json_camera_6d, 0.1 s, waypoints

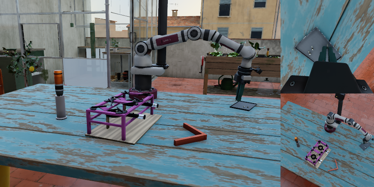R 522 26 1261, -4 91 40, -9 -41 91, 6. Camera 364, 1 -97 -24
{"arm": {"position": [0.522, 0.026, 1.261], "rotation": [-0.995, 0.001, -0.099, -0.091, -0.406, 0.909], "gripper": 0.006}}

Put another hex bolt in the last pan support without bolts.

{"arm": {"position": [0.472, 0.024, 1.218], "rotation": [-0.996, -0.028, -0.089, -0.067, -0.442, 0.894], "gripper": 0.000}}
